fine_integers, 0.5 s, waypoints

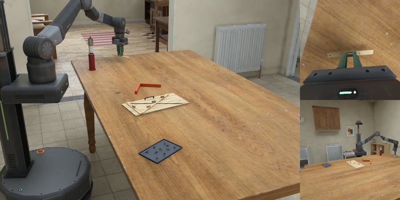R 452 592 819, 0 1 -100, 82 -58 0, 17. Base. Camera 584 -1675 1420, 3 92 -39, 100 -4 0
45182,59190,81865,-27829,-14379,-128,1701,0,0,0

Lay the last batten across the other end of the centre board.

45212,59199,83282,-27839,-14382,-102,1038,-6,8,0
